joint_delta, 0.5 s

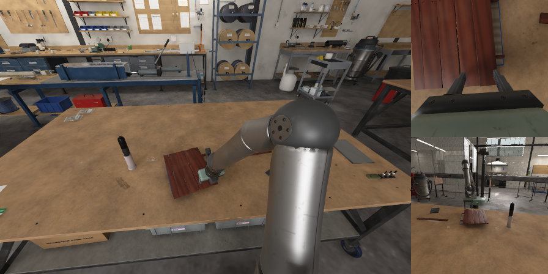R joints 19 25 31 127 -49 12 39, 512 85 825, 38 11 -92, 27 -96 0, 64. Torso joints 429. Base. Camera 19 143 1455, 80 -7 -60, -9 -100 0

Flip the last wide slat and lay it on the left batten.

R567668642242622789319500 B500500500
